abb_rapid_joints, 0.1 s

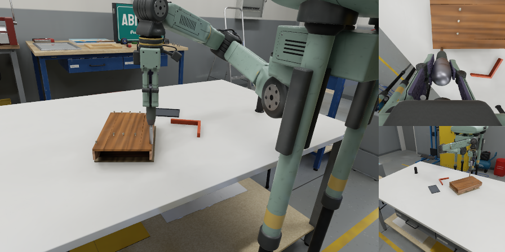R joints 17 101 -65 118 112 -106 46, 502 266 218, 1 0 -100, 87 -49 1, 33. Torso joints 609. Base. Camera -174 598 460, 75 -53 -40, -56 -83 5
MoveAbsJ [16.7,101.1,-65.0,118.3,112.1,-106.0,46.2], vmax, fine, tool0;
g_MoveTo 33.2;
Set_torso [609.0];
Set_base [0.0,0.0,0.0];

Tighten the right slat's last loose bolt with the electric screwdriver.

MoveAbsJ [16.9,100.7,-65.2,118.6,111.7,-105.6,46.2], vmax, fine, tool0;
g_MoveTo 14.9;
Set_base [0.0,0.2,0.0];
